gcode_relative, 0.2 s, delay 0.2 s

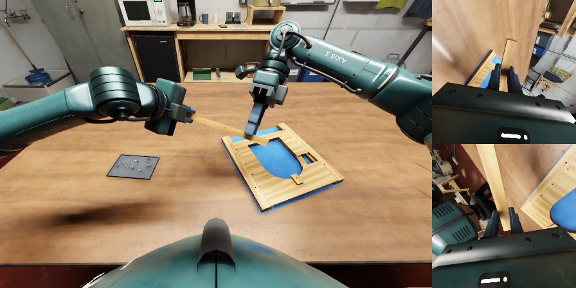R 412 -84 201, -56 32 -77, 66 -39 -64, 21. L 484 75 196, 66 -39 -64, 55 -32 77, 15. Base. Head 0 44. Camera 111 0 445, 72 0 -69, 0 -100 0

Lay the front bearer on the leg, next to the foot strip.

T1 G91 G1 X0.0 Y0.0 Z0.0 A0.0 B0.0 C0.0 S14.8
T2 G91 G1 X-0.9 Y0.0 Z0.9 A0.0 B0.0 C0.0 S29.8
